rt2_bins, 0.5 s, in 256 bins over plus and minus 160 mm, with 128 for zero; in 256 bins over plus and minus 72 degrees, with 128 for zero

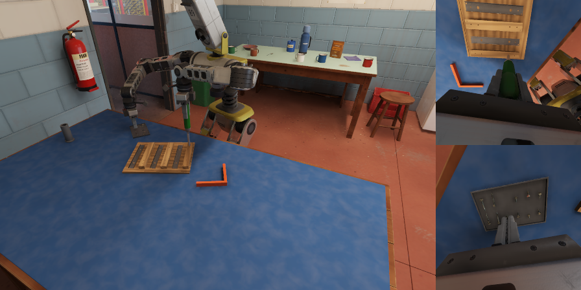R 426 -297 32, 0 1 -100, 30 95 1, 2. L 338 98 212, 0 0 -100, -83 -56 -1, 28. Base. Camera 977 959 734, -59 -60 -55, -71 70 -1

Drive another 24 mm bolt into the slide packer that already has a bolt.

0 121 170 150 161 164 107 255 128 128 119 128 128 128 255 128 128 128
